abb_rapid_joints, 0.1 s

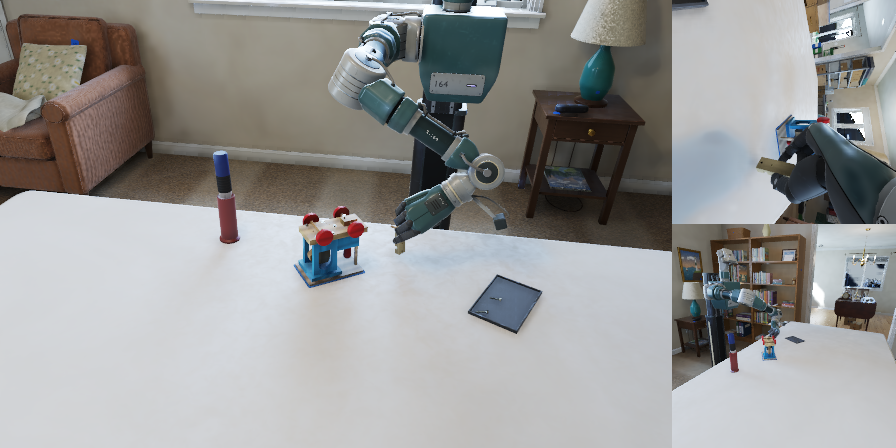R joints 89 10 -117 86 68 -110 100, 506 -87 55, -37 -52 -77, 81 -58 0, 7, tips 17 31 124, 16 61 126, 6 45 63, -10 43 56, -22 42 51. Torso joints 635. Base. Camera 1489 -93 662, -85 -12 -51, -15 99 1
MoveAbsJ [89.0,9.9,-116.9,86.3,67.6,-110.3,99.8], vmax, fine, tool0;
g_MoveTo 6.8;
Set_thumb [16.6,31.2,124.1];
Set_index [15.9,61.1,125.6];
Set_middle [6.5,45.0,63.0];
Set_ring [-10.1,43.3,55.8];
Set_little [-21.8,41.8,51.0];
Set_torso [635.0];
Set_base [0.0,0.0,0.0];

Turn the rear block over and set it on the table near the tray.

MoveAbsJ [89.1,13.6,-114.5,88.7,66.7,-105.4,107.5], vmax, fine, tool0;
g_MoveTo 0.0;
Set_thumb [17.5,43.2,120.4];
Set_index [17.5,49.7,122.2];
Set_middle [6.4,44.1,63.5];
Set_ring [-10.2,43.6,55.5];
Set_little [-21.2,41.1,51.3];
Set_torso [648.8];
Set_base [0.0,-0.2,0.0];
